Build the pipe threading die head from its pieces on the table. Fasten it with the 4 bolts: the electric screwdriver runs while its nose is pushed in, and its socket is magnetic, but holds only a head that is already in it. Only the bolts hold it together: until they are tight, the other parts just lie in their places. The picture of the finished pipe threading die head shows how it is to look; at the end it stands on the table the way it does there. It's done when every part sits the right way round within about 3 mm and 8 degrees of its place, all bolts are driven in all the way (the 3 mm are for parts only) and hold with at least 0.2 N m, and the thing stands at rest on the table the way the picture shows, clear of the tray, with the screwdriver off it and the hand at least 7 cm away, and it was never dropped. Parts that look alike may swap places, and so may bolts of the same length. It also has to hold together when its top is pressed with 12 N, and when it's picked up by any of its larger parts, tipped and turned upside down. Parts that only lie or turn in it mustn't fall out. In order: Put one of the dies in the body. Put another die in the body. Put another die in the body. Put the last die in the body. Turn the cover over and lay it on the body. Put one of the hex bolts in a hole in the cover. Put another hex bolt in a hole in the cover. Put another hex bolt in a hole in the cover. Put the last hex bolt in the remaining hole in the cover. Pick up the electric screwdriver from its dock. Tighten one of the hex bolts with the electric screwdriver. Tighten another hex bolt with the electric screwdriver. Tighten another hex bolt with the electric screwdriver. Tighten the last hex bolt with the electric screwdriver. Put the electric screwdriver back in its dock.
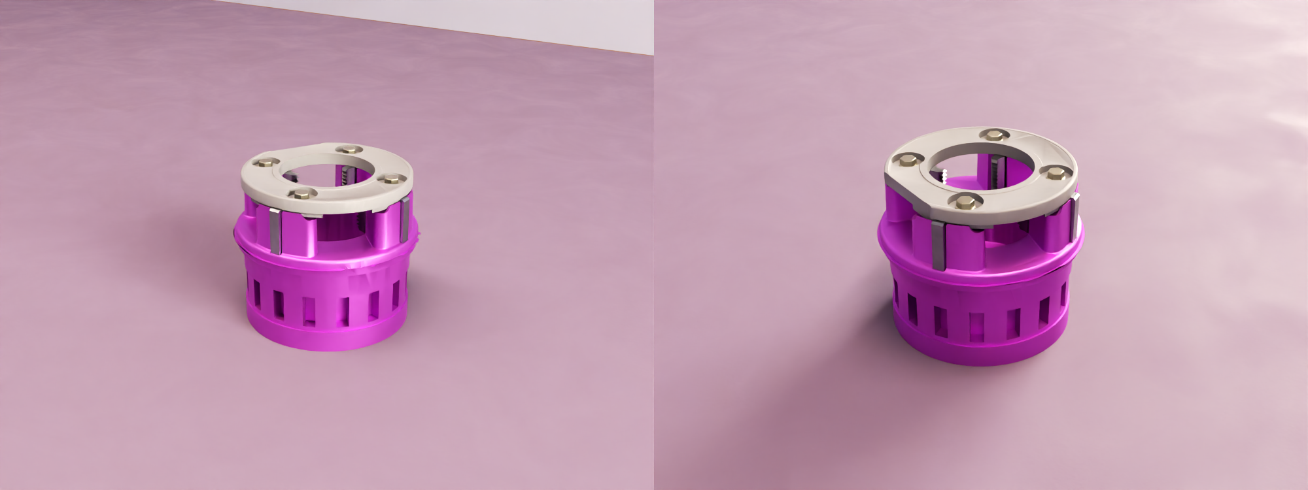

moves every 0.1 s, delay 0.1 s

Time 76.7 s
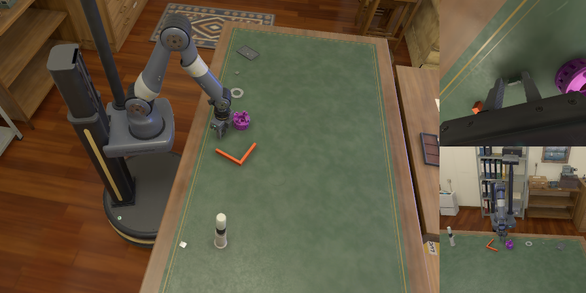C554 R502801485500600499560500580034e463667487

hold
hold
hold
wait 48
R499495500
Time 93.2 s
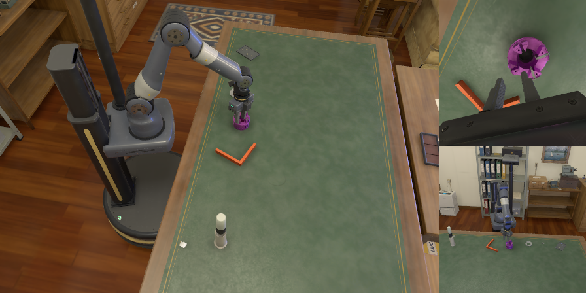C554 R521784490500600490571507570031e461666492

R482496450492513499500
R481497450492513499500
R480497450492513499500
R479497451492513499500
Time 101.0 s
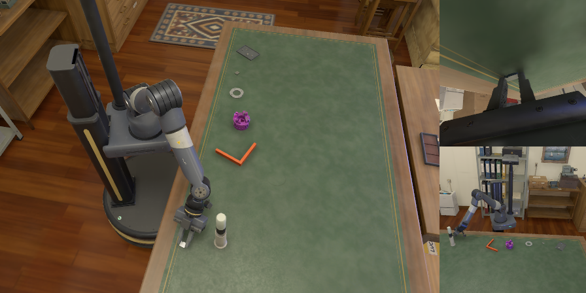C554 R465801357471576442590501455022e455686431

R503482511502499501500
R506479523505498503500
R510478534508497505500
R513481542510496505500
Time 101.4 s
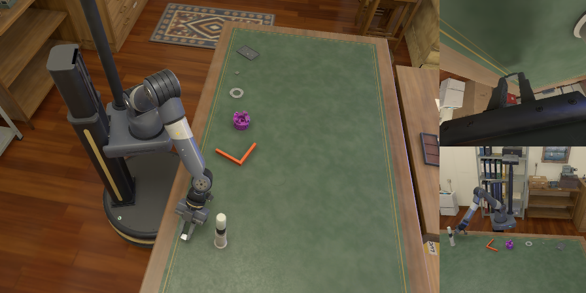C554 R467793363470578446590505458022e454681436

R514485545511495505500
R513487547512495505500
R513489548513494504500
R513490548513494503500
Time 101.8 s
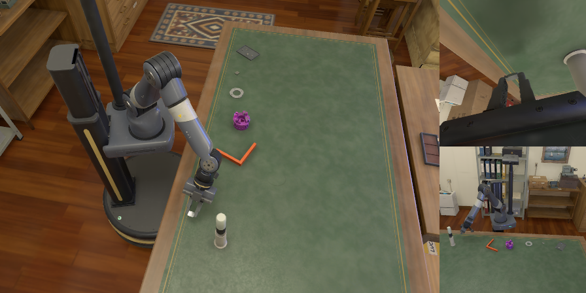C554 R473787383468584457593518467022e454674448

R513490548514493503500
R514492547515493503500
R515495548516492502500
R514498548517491502500
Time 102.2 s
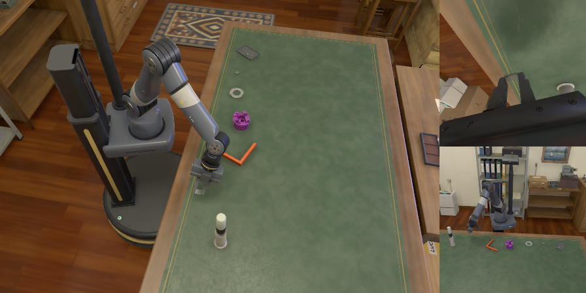C554 R479783404468590471594527482022e453668457

R514499549519491502500
R516500550519491502500
R518502550521490502500
R517506548522490502500
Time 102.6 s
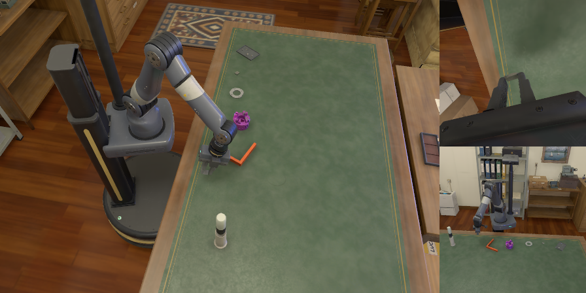C554 R486783425468595492595532504022e455667463

R516508548522490502500
R515508550523489502500
R513510549523490502500
R513512548524490503500
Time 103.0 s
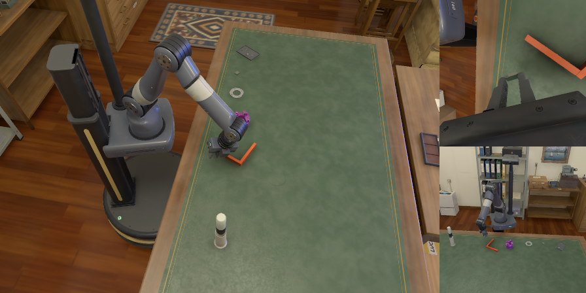C554 R493786447465592518591529530022e461670464

R512511547524491502500
R512510548525491501500
R512510550525491501500
R512511549525492501500
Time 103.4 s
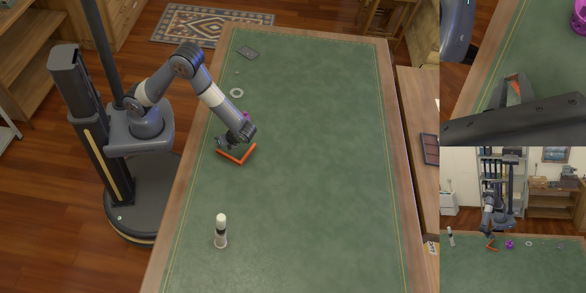C554 R499790467458580543584517551022e472677464

R510513542522494500500
R506514532516496499500
R503513519509498500500
R501512507504499500500
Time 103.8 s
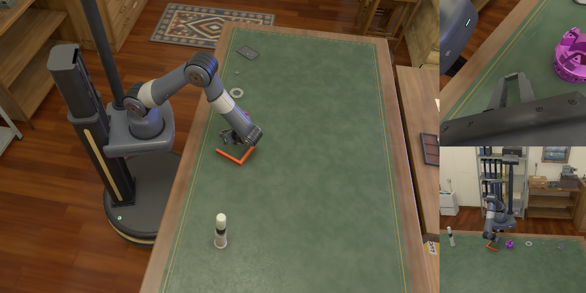C554 R502796484453566559579501561022e483687465

R500508500
hold
hold
hold
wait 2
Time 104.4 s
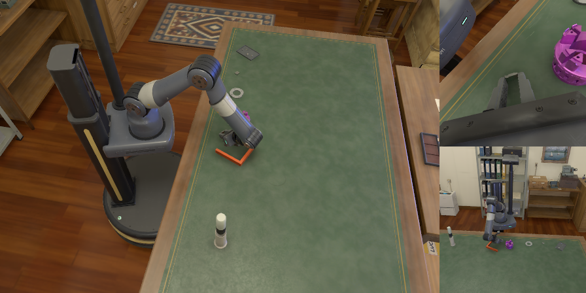C554 R503798484453565560579500561022e486691465

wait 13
R499501499
R499503499
R500505500
R500505500
R499504500
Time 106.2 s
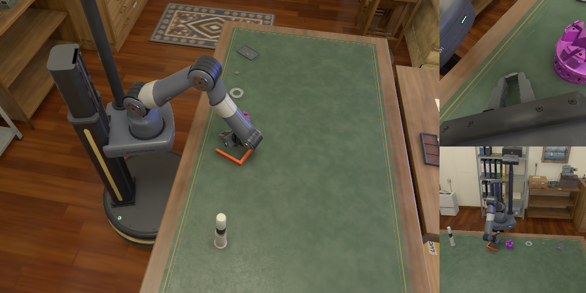C554 R503800484453565560579500561022e486692464

R499503499
R499499500
hold
hold
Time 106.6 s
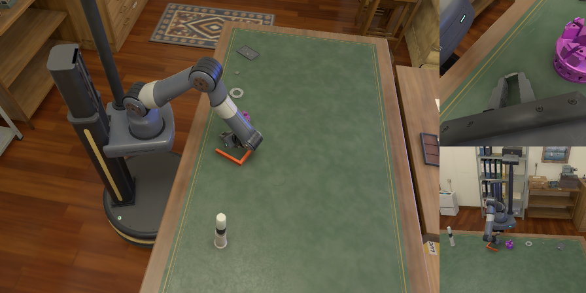C554 R503800484453564561579500561022e487692464

hold
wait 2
R500500500500500500514
R500500500500500500512
hold
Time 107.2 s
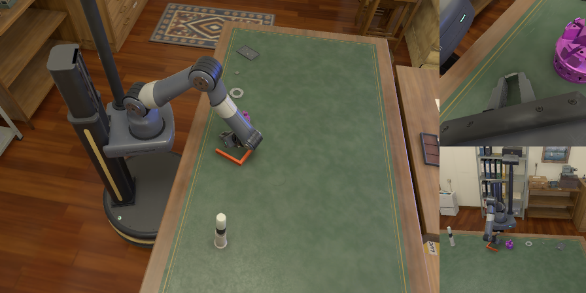C554 R503800484453565560579500561027e487692464

hold
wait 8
R499499500498500498500
R499500501495500496500
R499500501490500492500
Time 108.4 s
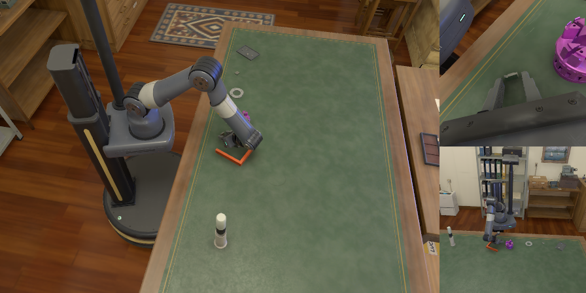C554 R503801484454566560579500561034e486691464

R499500501485500488500
R498500501481500485500
R498500501479500483500
R499499501478499482500
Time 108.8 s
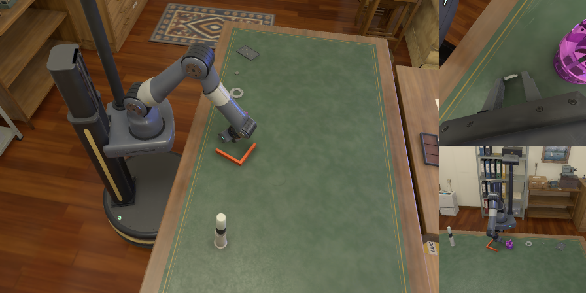C554 R503801485466583544579500561034e479681471

R499499501478499482500
R499499500480500484500
R499499500482500486500
R500500500487500489500
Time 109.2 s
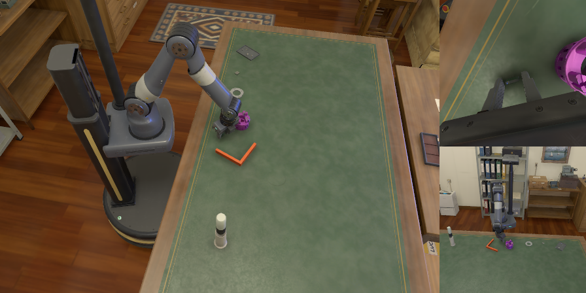C554 R502801485489598514579500562034e467670482

R500500500492500493500
R500500499496500497500
R499500500499500499466
hold
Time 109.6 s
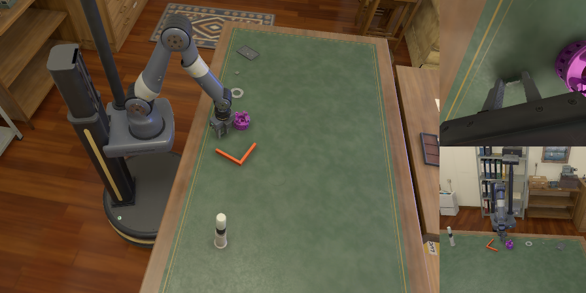C554 R502801485500600500579500562034e463667487

R500499500500500500500
hold
hold
hold
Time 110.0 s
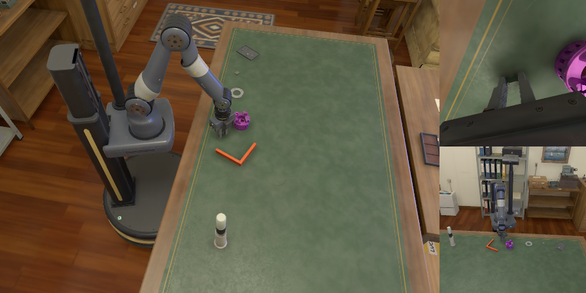C554 R502801485500600500579500562022e463667487

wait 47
R500494500
R501486500
R506476503501498500500
R511468508502495501500
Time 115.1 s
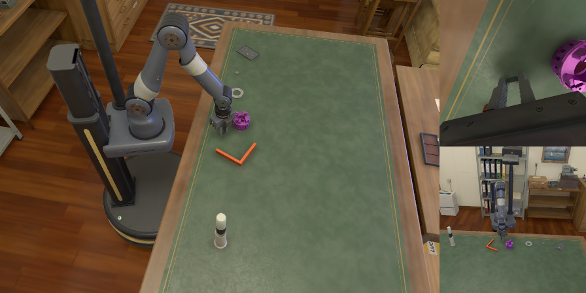C554 R503797485500600500579500562022e461666487

R515468510503494502500
R517473510503493502500
R520474511505492503500
R523475513506491505500
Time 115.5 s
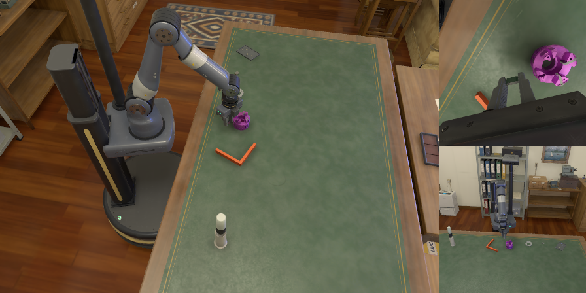C554 R510784490498600504572499569022e454663488

R524488514507490509500
R522504514508489512500
R514514509506493509500
R506514504503497504500
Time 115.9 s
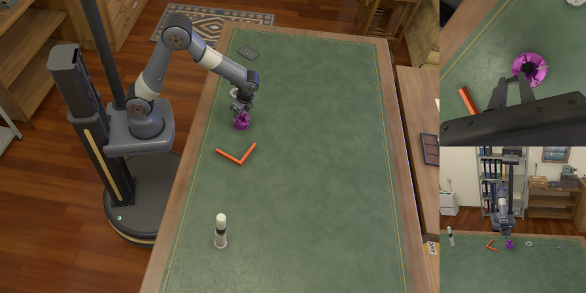C554 R519781496483598514561500579022e463667488

R500508501
hold
hold
hold
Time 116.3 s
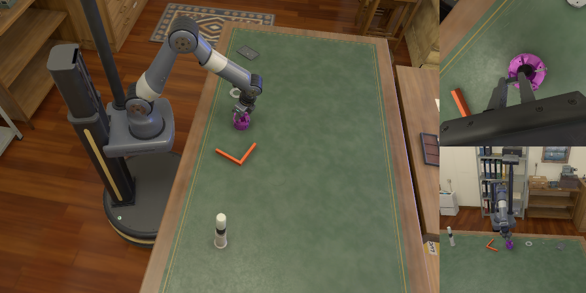C554 R520784496481597515560500580022e468671488

R500500499
hold
hold
hold
R499499500
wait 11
R500502499
R500505499
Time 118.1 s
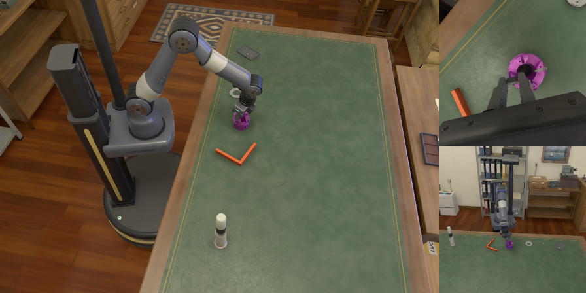C554 R520784496481597515560500580022e469671488

R500505499
hold
R500501499
R501501499
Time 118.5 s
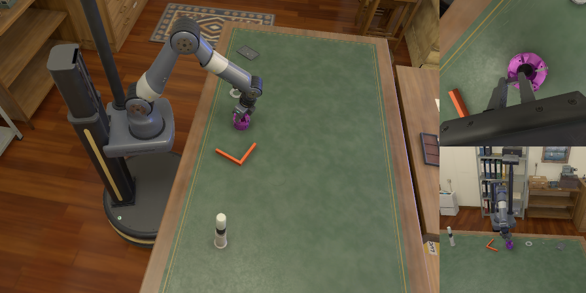C554 R520786496481597515560500580022e470672488

R501501499499500499500
R501500499498500497500
R501500499496500494500
R501501499494500491500
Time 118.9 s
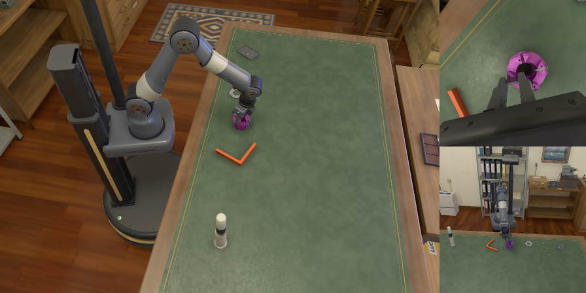C554 R521787496483598513560500580022e470671488

R501502499493500490500
R501502499493500491500
R500503500494500493500
R500504500496500494500
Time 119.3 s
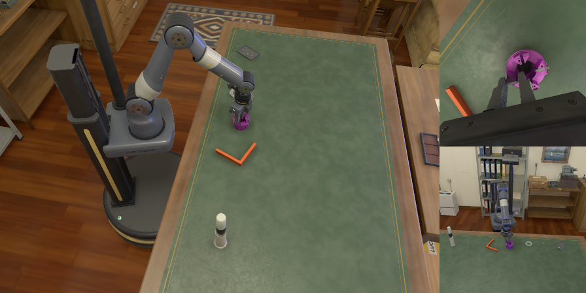C554 R521788496496600503560500580022e465668491

R500504500
R500504500
R500504500
R500504500
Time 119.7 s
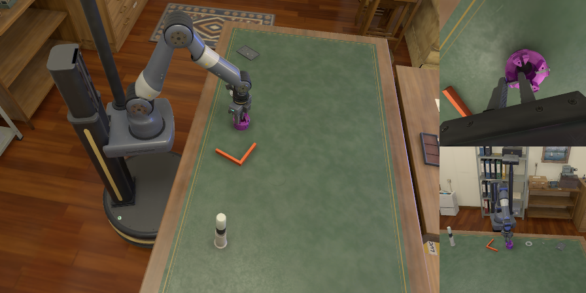C554 R521790496500600500561500580022e464668492

R500503500500500499500
R500503500
hold
hold
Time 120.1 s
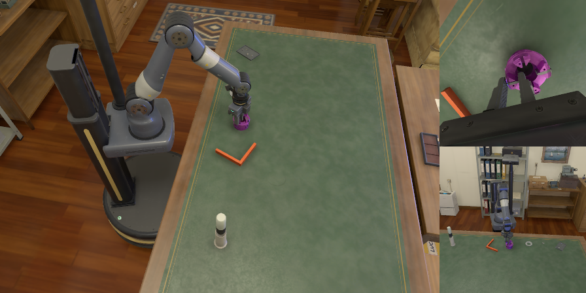C554 R521791496500600500561500580022e465668492

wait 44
R500500500500500500514
R500500500500500500509
hold
hold
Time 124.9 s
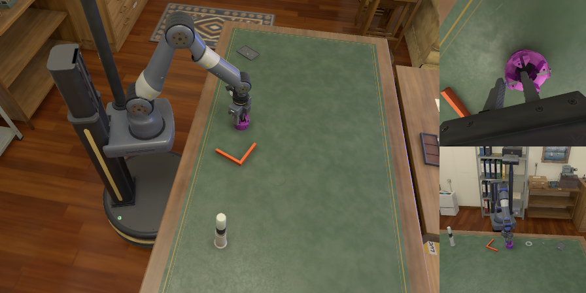C554 R521791496500600499561500580031e465669492

hold
R499495501
R499489502
R496484511500497500500
R493482522500495501500
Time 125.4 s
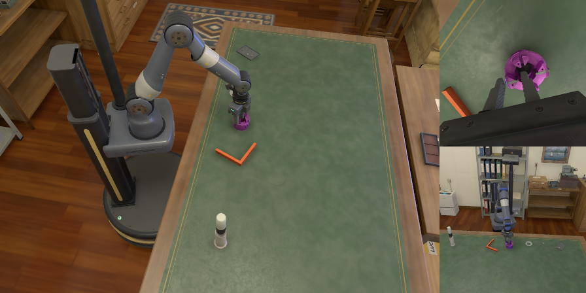C554 R521789497500600500561500580031e464668492

R489486532500493501500
R486492539500491501500
R485495543500490502500
R485497544500490502500
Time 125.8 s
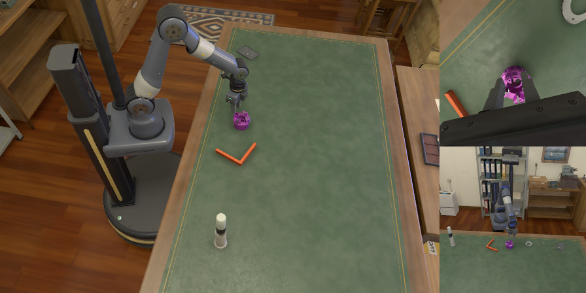C554 R517783510499600499552501586031e458665497

R484498543500490501500
R483499542500490500504
R484498541501490500500
R485498541501490500497
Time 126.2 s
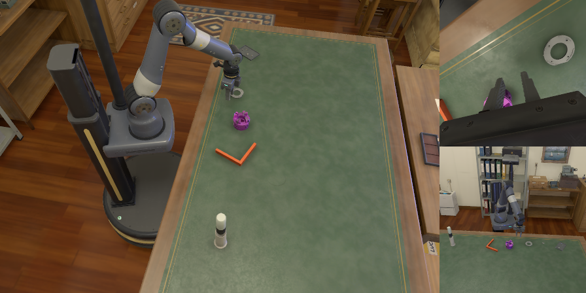C554 R510782529498600498538503592035e455665505

R486497542501490500500
R487496542501491500500
R487496543501491499500
R487497543501491499500
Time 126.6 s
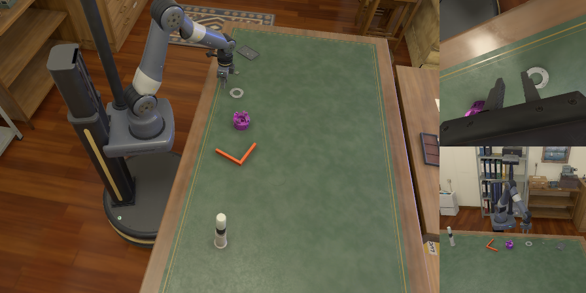C554 R504781548498600498524502597032e453666513

R487497541501492499500
R488497536501493499504
R491497526502495500500
R495498517502497500500
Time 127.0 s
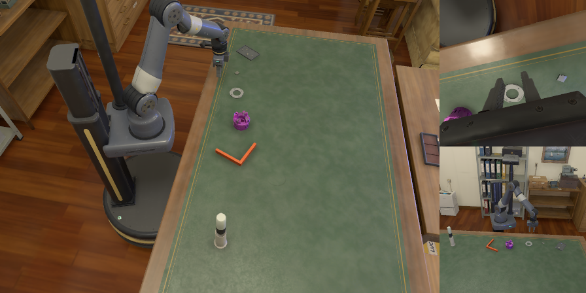C554 R498780566500600499512501599034e451668521

R498498508501498500497
R499499502
hold
R499499499
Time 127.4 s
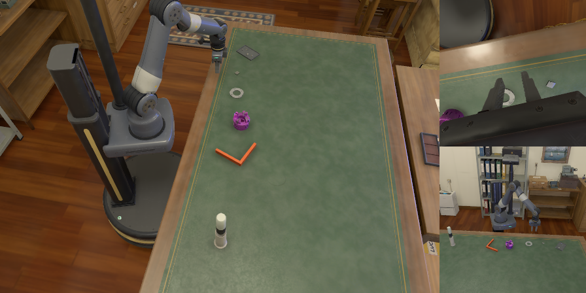C554 R497779571500600500508500600033e451669523

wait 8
B500501499
B501507494
B503520483
B506534471
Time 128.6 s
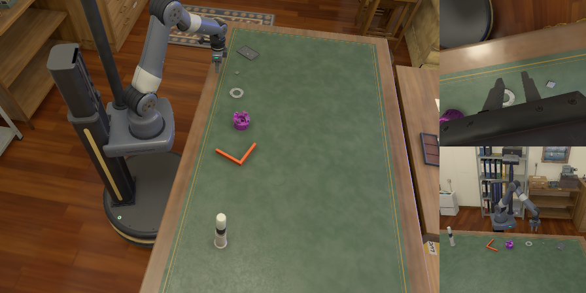C554 R497779571500600500509500600033e451668523

B509545461
B511552455
B512557450
B512559448
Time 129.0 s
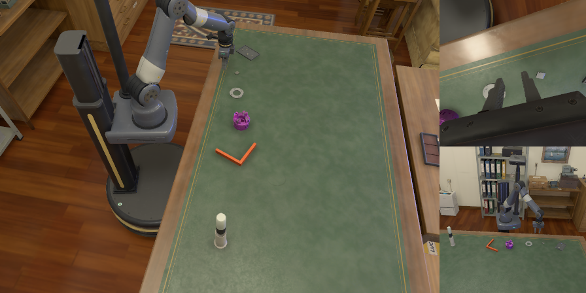C554 R508779579500600500520500598033e456668536

B511556452
B510550456
B508541464
B505529475
